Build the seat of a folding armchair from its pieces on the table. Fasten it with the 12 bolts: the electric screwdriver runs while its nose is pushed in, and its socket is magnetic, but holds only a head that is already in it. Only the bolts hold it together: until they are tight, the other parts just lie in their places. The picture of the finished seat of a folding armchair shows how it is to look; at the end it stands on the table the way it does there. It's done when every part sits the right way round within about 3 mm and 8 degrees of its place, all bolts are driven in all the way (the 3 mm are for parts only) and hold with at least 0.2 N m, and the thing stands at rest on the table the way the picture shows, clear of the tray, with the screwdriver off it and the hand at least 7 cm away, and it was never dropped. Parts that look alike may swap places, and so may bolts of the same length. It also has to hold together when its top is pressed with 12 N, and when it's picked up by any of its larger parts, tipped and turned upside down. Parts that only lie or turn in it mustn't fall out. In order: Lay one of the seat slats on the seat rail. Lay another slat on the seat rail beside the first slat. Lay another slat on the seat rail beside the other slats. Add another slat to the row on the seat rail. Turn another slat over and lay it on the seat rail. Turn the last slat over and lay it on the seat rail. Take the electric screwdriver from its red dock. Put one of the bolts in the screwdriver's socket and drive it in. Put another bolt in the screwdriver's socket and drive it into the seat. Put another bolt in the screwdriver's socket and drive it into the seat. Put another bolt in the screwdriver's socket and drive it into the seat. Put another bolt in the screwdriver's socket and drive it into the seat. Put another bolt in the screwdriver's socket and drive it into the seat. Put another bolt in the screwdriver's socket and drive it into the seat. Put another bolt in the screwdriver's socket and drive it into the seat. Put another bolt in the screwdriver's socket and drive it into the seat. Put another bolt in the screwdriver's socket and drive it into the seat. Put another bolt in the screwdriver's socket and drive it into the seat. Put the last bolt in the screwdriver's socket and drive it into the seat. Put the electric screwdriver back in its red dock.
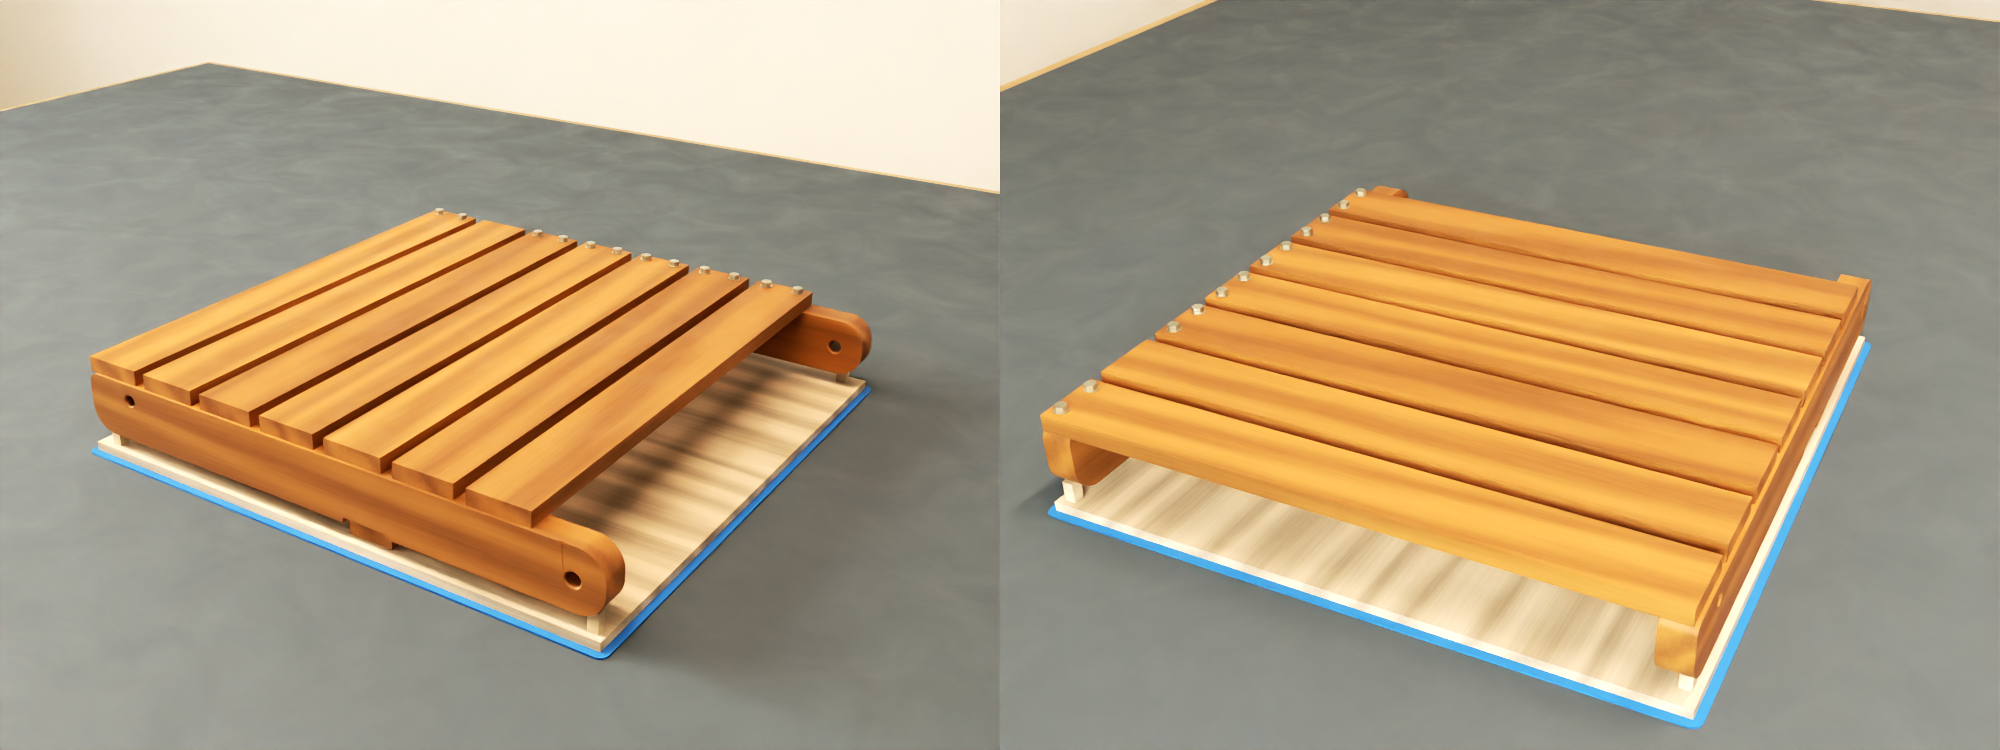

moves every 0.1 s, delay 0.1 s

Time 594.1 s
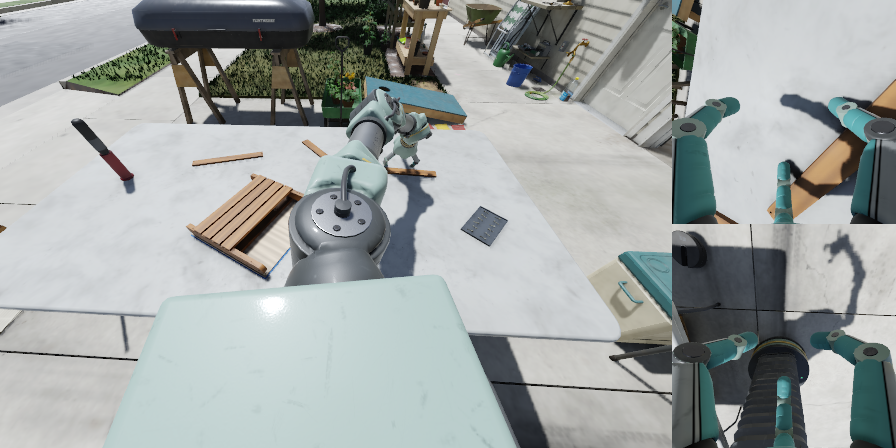C550 R658612216500600499449499414066t500459643i536521643m465521643e600547175 L566636454507582556581528448110t500563647i554469646m445468647e520557373 E585551

hold
hold
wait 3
L499498497
L498498496
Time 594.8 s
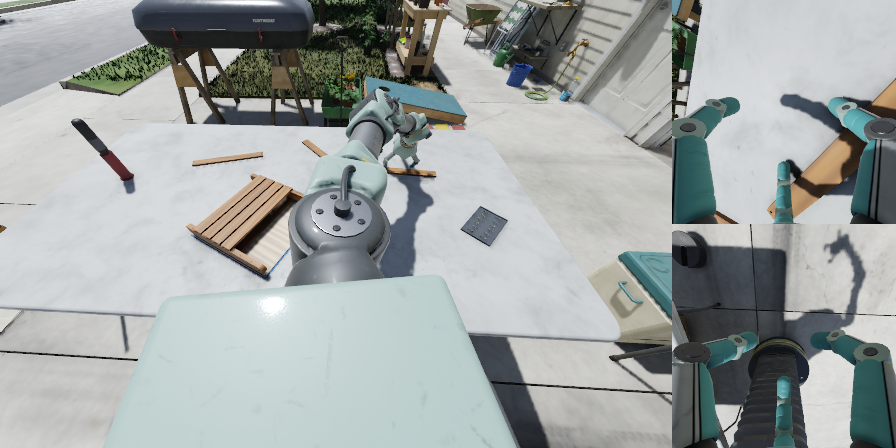C550 R658612216500600499449499414066t500459643i536521643m465521643e600547175 L565636455508582556581528448110t500563647i554469646m446468647e520557373 E585551

L498498494
L498499492t500500499
L498499489
L497499484499500500500m499501500
